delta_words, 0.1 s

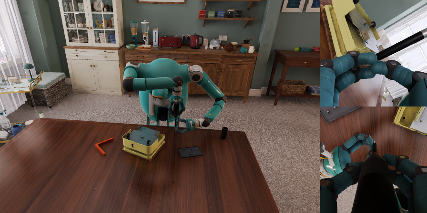R 116 699 1259, 1 100 5, -99 1 12, 22, tips 0 -20 145, 12 21 147, -12 18 146. L 110 810 1259, -97 3 -25, -17 -82 54, 0, tips 0 3 129, 12 -4 130, -12 -4 131. Base. Camera 922, 0 46 89, 100 -1 0

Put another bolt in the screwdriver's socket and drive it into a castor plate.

R left 1 away 1 ccw 6 close 15t500530485i500472486m500478491 L left 1 up 1t500492494i500508495m500507495 B500500500
